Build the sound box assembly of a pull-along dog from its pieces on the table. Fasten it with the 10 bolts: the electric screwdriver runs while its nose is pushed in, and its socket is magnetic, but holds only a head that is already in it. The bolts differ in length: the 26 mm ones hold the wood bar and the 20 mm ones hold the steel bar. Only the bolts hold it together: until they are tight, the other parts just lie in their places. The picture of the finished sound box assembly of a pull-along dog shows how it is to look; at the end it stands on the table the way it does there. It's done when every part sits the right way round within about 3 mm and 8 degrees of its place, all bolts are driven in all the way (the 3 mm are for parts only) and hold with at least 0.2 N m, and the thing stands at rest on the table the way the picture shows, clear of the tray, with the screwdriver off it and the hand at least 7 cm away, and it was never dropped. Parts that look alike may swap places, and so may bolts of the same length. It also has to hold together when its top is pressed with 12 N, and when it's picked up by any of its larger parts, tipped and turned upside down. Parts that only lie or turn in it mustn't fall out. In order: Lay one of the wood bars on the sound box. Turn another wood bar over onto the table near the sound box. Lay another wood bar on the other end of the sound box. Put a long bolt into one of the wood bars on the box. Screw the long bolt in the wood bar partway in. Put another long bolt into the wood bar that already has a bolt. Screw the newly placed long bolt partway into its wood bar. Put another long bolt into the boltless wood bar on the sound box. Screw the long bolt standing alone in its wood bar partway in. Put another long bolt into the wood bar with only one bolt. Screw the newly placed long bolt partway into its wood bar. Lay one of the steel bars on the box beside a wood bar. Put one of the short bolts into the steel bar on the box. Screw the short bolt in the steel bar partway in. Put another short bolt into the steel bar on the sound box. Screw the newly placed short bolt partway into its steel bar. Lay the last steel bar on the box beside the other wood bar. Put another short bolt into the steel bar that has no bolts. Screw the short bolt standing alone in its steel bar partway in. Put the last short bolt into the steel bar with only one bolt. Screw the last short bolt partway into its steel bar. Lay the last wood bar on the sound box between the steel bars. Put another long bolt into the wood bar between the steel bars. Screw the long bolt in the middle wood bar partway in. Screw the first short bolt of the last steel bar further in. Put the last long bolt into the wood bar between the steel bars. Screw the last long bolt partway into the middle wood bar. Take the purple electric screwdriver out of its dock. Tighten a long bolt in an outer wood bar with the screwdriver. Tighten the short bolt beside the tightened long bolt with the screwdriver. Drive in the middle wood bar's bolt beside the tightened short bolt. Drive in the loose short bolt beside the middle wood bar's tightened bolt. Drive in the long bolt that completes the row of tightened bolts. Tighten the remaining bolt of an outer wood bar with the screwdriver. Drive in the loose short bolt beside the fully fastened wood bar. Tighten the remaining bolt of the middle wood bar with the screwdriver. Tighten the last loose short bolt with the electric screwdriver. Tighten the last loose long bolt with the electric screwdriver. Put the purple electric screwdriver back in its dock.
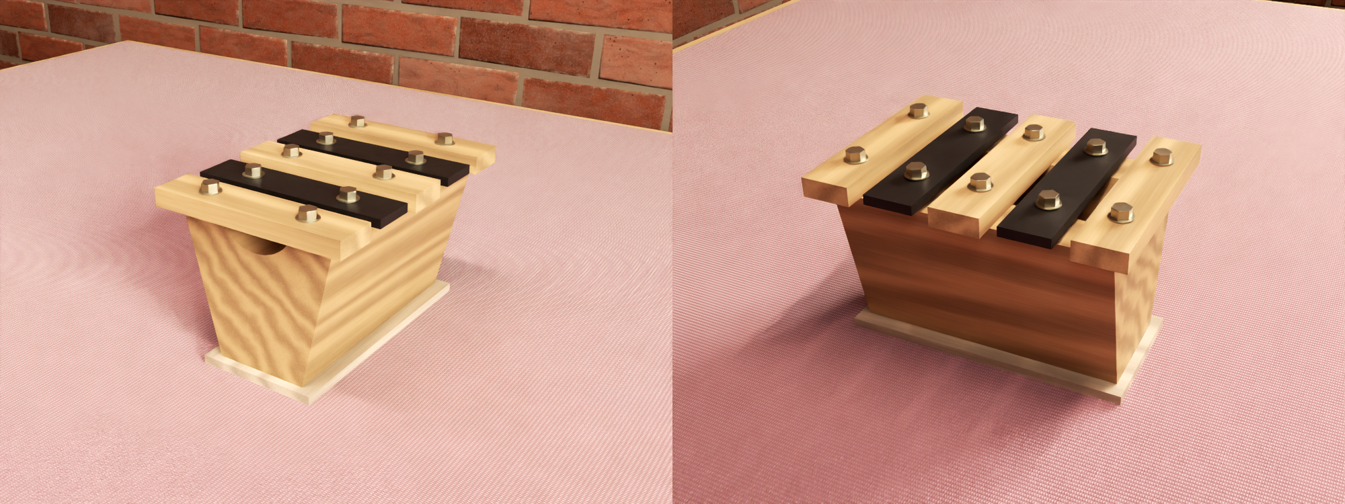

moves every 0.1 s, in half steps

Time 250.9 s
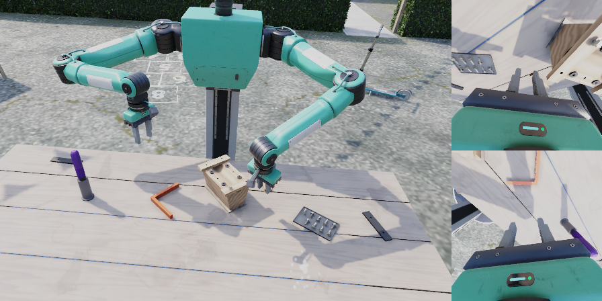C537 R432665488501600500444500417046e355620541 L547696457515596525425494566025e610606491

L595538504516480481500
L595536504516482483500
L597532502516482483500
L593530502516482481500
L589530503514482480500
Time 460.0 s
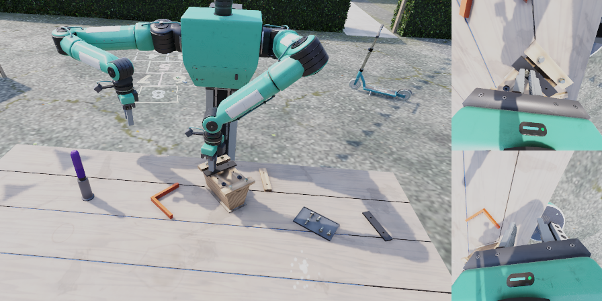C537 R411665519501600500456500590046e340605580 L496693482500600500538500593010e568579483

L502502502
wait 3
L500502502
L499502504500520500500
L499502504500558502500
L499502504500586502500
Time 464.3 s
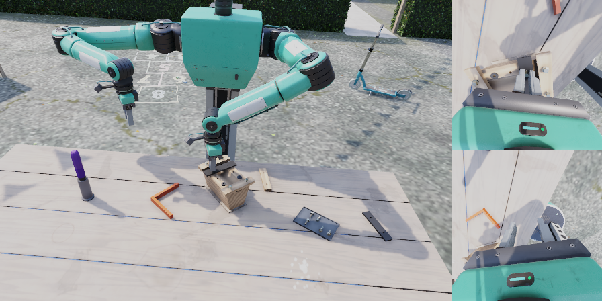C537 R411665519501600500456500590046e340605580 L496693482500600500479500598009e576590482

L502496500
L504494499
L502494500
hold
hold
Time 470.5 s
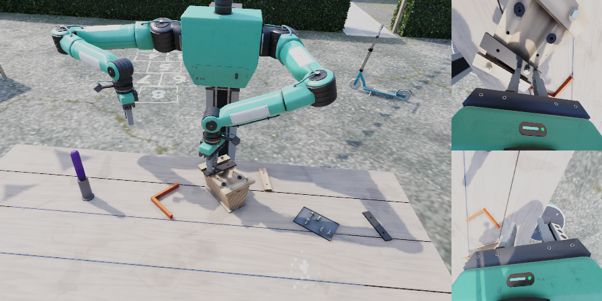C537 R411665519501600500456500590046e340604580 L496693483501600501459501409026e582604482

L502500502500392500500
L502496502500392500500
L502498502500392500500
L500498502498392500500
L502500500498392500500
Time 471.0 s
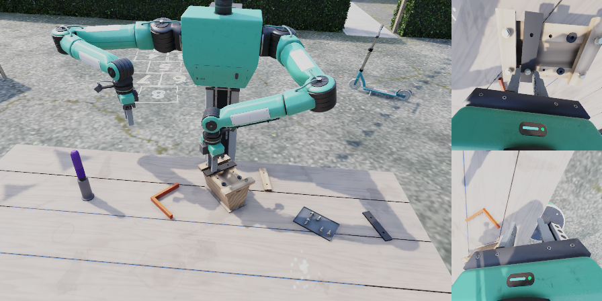C537 R411665519501600500456500590046e340604580 L496693482501600501556500417026e584609483

L502500502500392502500e504516503
L502498502500392502500
L502498502500392500500
L502500500500390500500
L502500500500390500500
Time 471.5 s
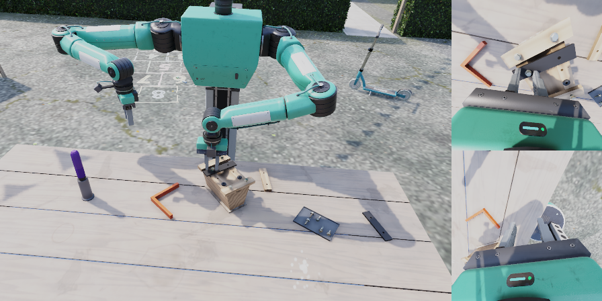C537 R411665519501600500456500590046e340604580 L496693482500600500600500504026e586614484

L504500501500390500500e503518505
L502498500500392500500
L502498502500392500500
L501498504500392500500
L502498502500402500500e502516502
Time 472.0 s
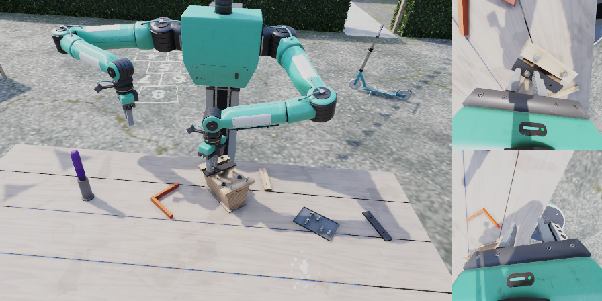C537 R411665519501600500456500590046e340604580 L496693482500600500549500587026e587620486

L502498502500442500500
L502498502500480500500
hold
hold
hold
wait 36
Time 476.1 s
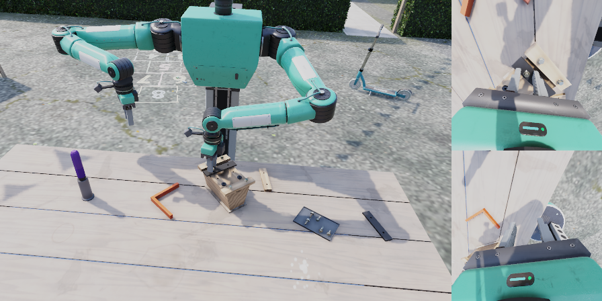C537 R411665519501600500456500590046e340604580 L496693482500600500534500594026e587621486

L502498502500500500491
L504498501
L506500499500500500491
L506500499
hold
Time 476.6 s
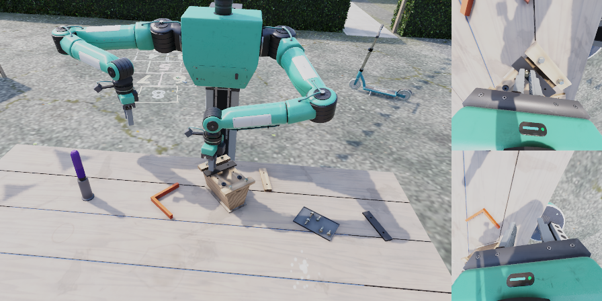C537 R411665519501600500456500590046e340604580 L496693482500600501534499594011e588621486

L504502501
L504502501498500500497
hold
L504502501500500500500
L502502502
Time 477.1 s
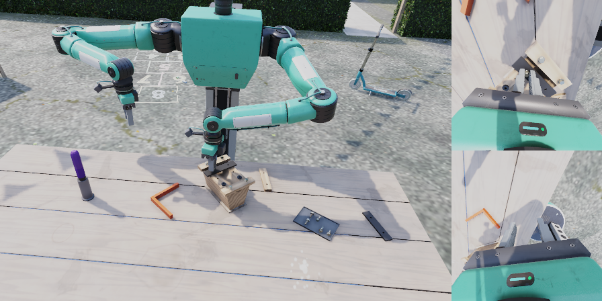C537 R411665519501600500456500590046e340605580 L496693482500600500534500594010e588621486

L500502502
L500500502500528500500
L500500502500566500500
L499502504500588500500
L501502504500594502500
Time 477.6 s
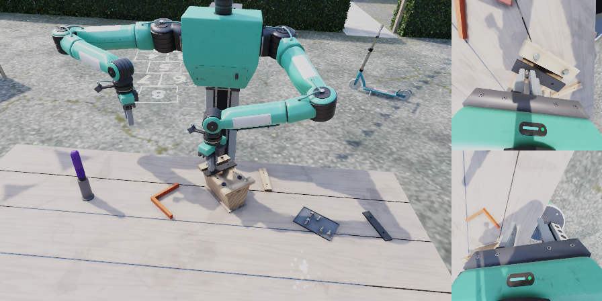C537 R411665519501600500456500590046e340604580 L496693482500600501569499573010e587619485

L501502504500594502500
L501502504500596500500
L501502504500596500500
L501502504500596500500
L502502502500594500500
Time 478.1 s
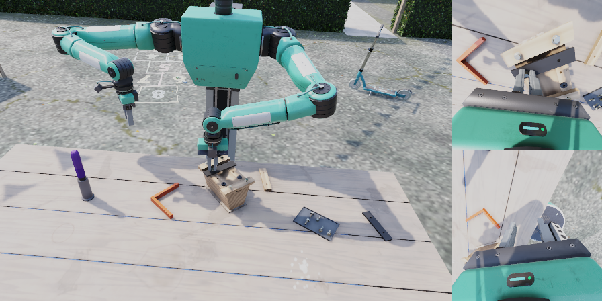C537 R411665519501600500456500590046e340604580 L496694482500600500600500492010e586615484

L500500502500594502500
L502500502500596502500
L502502502500594500500
L502502502500594500500
L502502502500594500500
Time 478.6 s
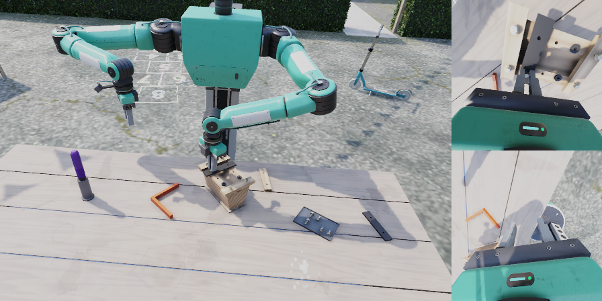C537 R411665519501600500456500590046e340604580 L496694482500600501557500418009e585612483

L502502502500594500500
L502502502500594500500
L502502502500594500500
L502502502500594500500
L502502502500594500500
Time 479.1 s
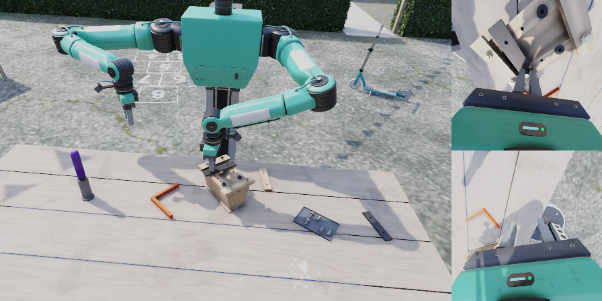C537 R411665519501600500456500590046e340605580 L496694482501600500473500404009e584609483

L502502502500594500500
L502502502502594500500
L502500502502596500500
L502500502500594500500
L502502502500592500500
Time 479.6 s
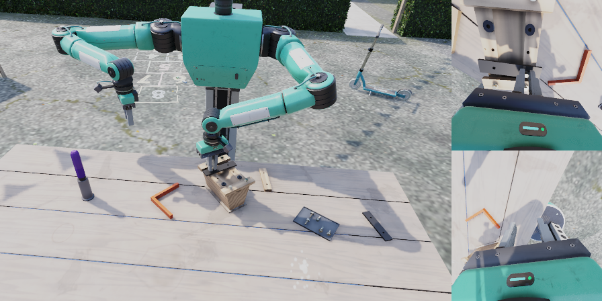C537 R411665519501600500456500590046e340605580 L496694482501600500408501461009e583606482

L502502502500594500500
L504502503500594500500
L504500503500594500500
L504502503500594500500
L504502503500594500500
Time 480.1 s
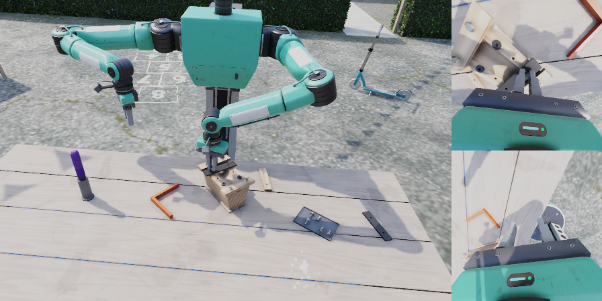C537 R411665519501600500456500590046e340605580 L496694482500600500411500546009e582604482

L504500503500594500500
L504502503500594500500
L504502503500594500500
L504502503500574500500
L504502503500536498500
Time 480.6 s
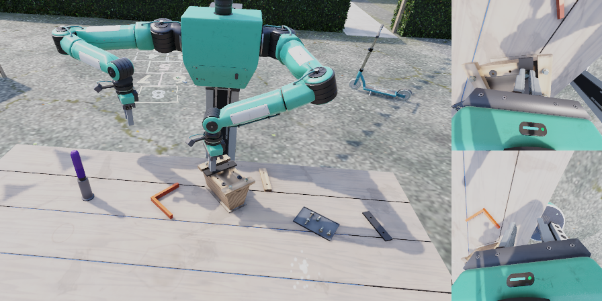C537 R411665519501600500456500590046e340605580 L496694482499600500474500597009e582602482

hold
hold
hold
L504498503e517546505
L504494503
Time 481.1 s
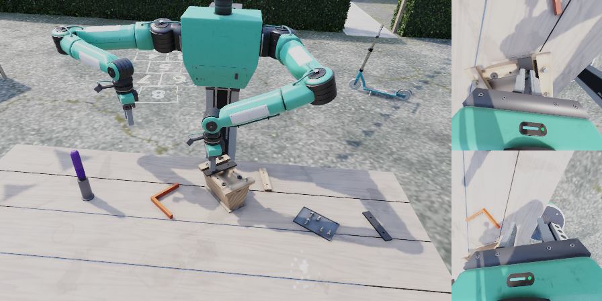C537 R411665519501600500456500590046e340605580 L496694482500600500478500598009e583605482

L504492501
L500492502
hold
hold
L502498500500500502500
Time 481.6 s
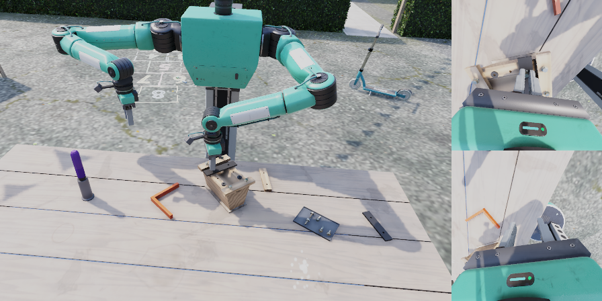C537 R411665519501600500456500590046e340604580 L496693482501600500477500597009e583607483

hold
hold
hold
hold
hold
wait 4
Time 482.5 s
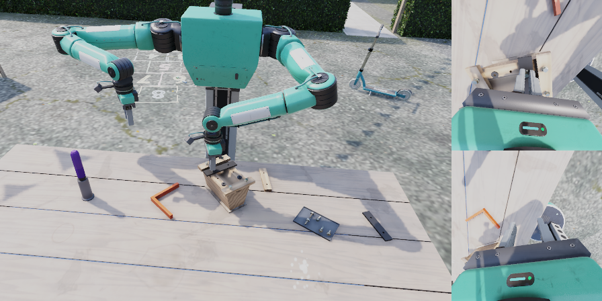C537 R411665519501600500456500590046e340604580 L496692482500600500477500597009e584607483

hold
hold
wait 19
L502498502500500500513
hold
hold
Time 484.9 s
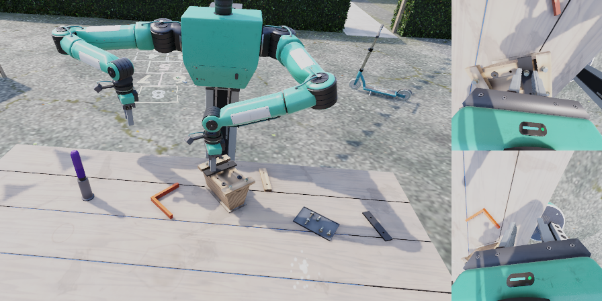C537 R411665519501600500456500590046e340604580 L496692482500600500477500597022e584607483

hold
hold
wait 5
L502500502500500500504
hold
L502502502500498500500
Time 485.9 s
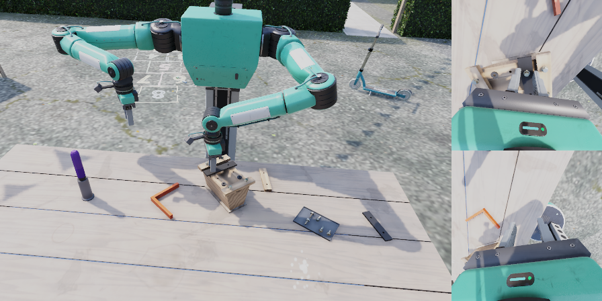C537 R411665519501600500456500590046e340604580 L496693482500600500477500597026e584607483

L502504502500468500500
L502502502500424500500
L504500501498398500500
L504498501498390500500
L504500503500390500500
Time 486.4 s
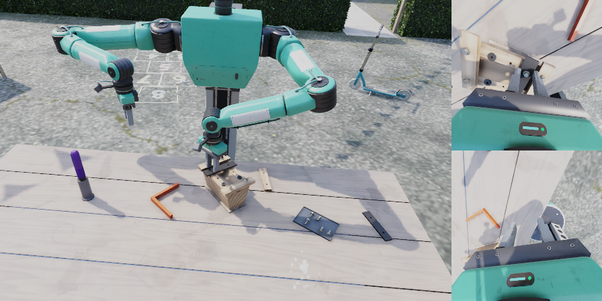C537 R411665519501600500456500590046e340604580 L496693482501600500421501561026e584610483

L502498500500390502500
L502498500500390502500
L502498502500390500500
L504498503500390500500
L502498502500390500500e503516505
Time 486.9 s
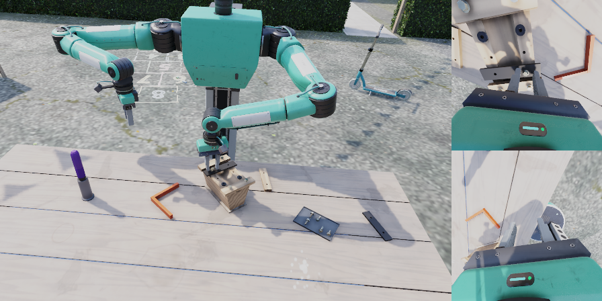C537 R411665519501600500456500590046e340604580 L496693482501600500407501463026e586616484

L502498500500390500500
L502500502500392500500
L502502502500392502500
L500498502500390500500
L500498502500390500500
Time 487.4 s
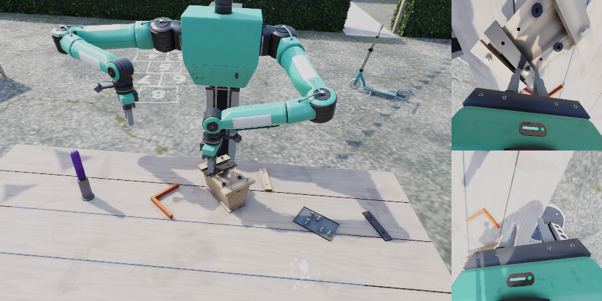C537 R411665519501600500456500590046e340604580 L496693482500600501484501401026e587622486

L500500502498390500500
L502500502498392500500e501520504
L504498501500392500500
L504498501500390500500
L502498502500390500500
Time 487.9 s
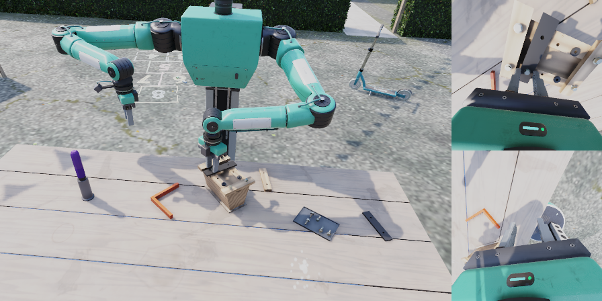C537 R411665519501600500456500590046e340604580 L496693482500600501576500435026e588628488

L502498502500390500500
L502498500500390500500
L502498502500390500500
L504498503498390500500
L504498503498392500500
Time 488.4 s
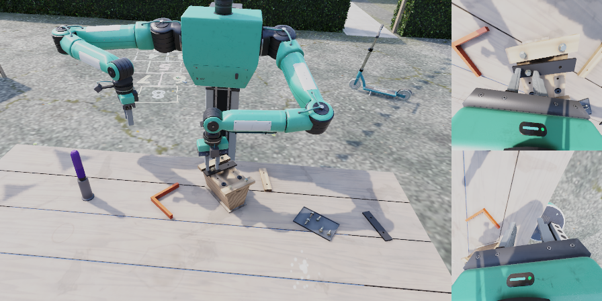C537 R411665519501600500456500590046e340604580 L496693482500600501594500533026e589637491

L504500503500392500500
L502500502500392500500e495528513
L502500500500390500500
L502498500500422500500
L502498502500466500500
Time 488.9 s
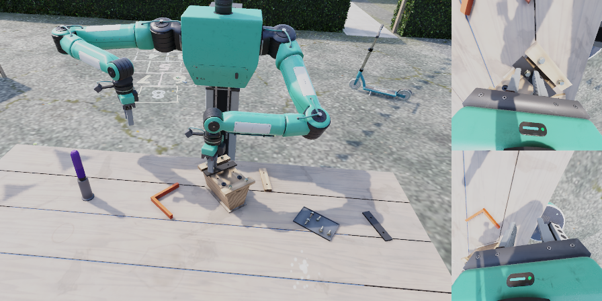C537 R411665519501600500456500590046e340604580 L496693482500600500530500596026e588645495

hold
hold
hold
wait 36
L502500502500500500481
L502500500
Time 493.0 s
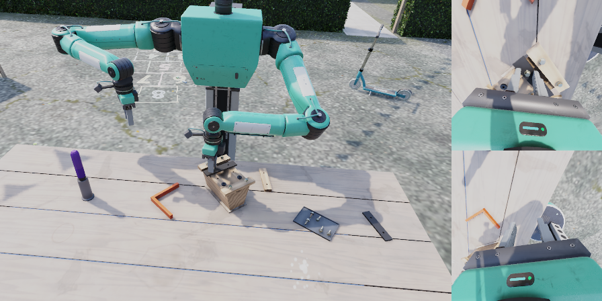C537 R411665519501600500456500590046e340604580 L496693482500600500527500596026e588645495

hold
L502498500
L500498502500502502500
L500500502500532502500
L500502502500570500500
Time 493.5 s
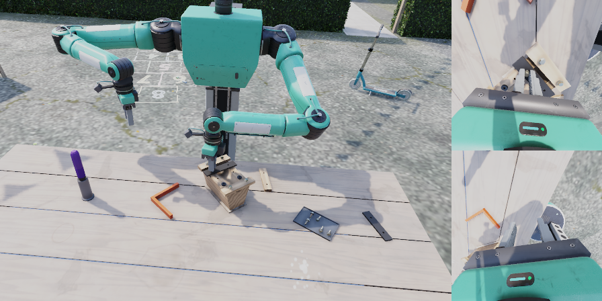C537 R411665519501600500456500590046e341604580 L496693482500600500536500593010e588644495

L500502502500590500500
L500502502500596500500
L500502502500596502500
L500502502500596502500
L502502502500596502500
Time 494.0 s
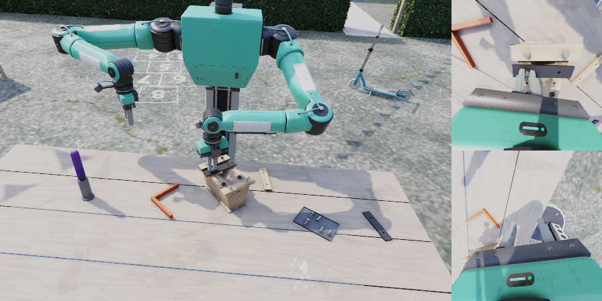C537 R411665519501600500456500590046e340604580 L496694482500600501595500532010e588637491

L502502502500594502500
L502502502500596500500
L502502502500596500500
L502502502500596500500
L502502502500594502500
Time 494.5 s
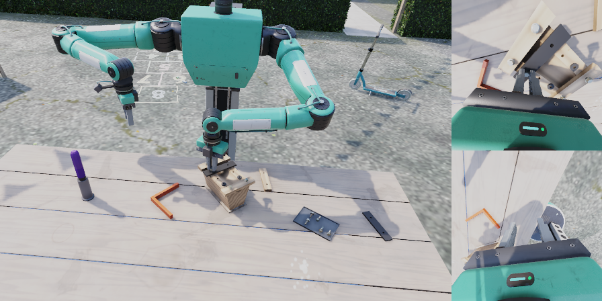C537 R411665519501600500456500590046e340604580 L496694482501600501584500446010e588630488

L502502502500594502500
L502502502500594500500
L502502502500596500500
L502502502500596500500
L502502502500594500500
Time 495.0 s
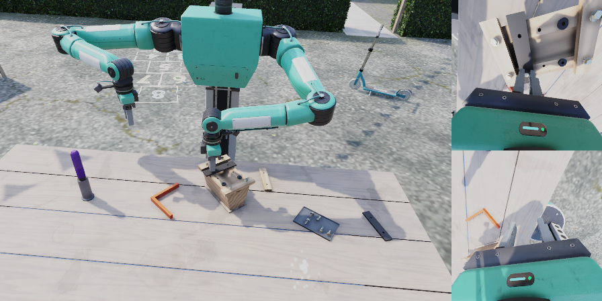C537 R411665519501600500456500590046e340604580 L496694482501600500511500401010e587624486

L502502502500594500500
L502502502502596500500
L502502502502596500500
L502502500500594502500
L502502500500596502500
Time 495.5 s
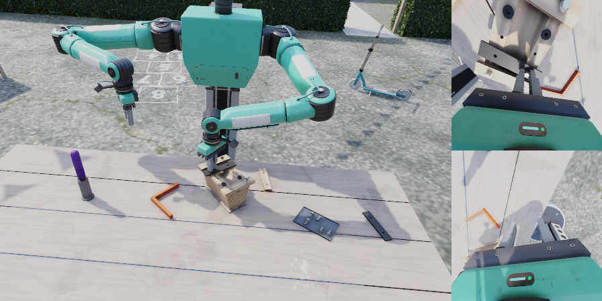C537 R411665519501600500456500590046e340604580 L496694482501600501429501429010e586619485

L502500500500596500500
L502502500500594500500
L502502500500594500500
L502502500498594502500
L502502500498594502500
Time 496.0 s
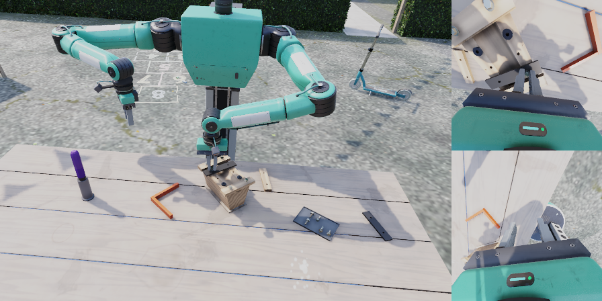C537 R411665519501600500456500590046e340604580 L496694482500600500401500511010e585614484

L502502500500594500500
L502502500500594500500
L502502500500596500500
L502502500498596502500
L500502500498594502500
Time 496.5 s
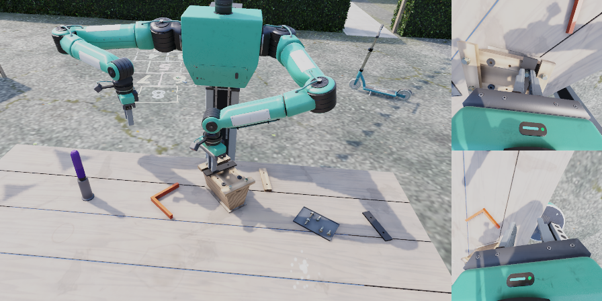C537 R411665519501600500456500590046e340604580 L496694482500600500447500585010e584610483

L500500500500570500500
L500500500500534500500
hold
hold
hold
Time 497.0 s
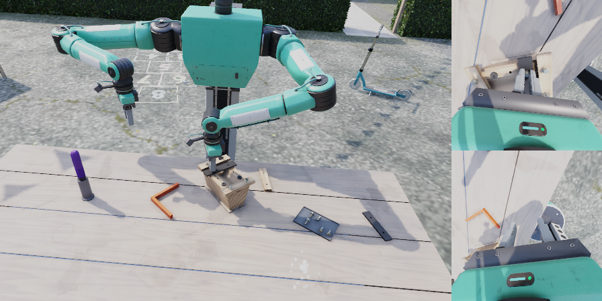C537 R411665519501600500456500590046e340604580 L496694482501600501477500597010e584609483

Le507526503
L500496502
hold
hold
hold
hold
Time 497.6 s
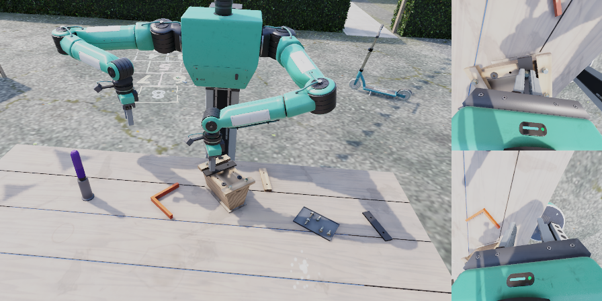C537 R411665519501600500456500590046e340605580 L496693482500600500476500597010e585611483

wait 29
L502498500500500500514
L504498501500500500512
hold
L502498502
hold
hold
